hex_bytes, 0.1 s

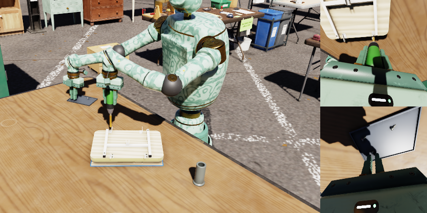R -452 824 1631, -4 99 -9, 91 0 -40, 10. L -188 656 1274, 0 100 0, -98 -1 22, 33. Base. Camera 849, 3 47 88, 100 -6 0

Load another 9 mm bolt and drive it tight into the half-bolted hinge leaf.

803803811800800800E8C800800800800800800C9A800800800
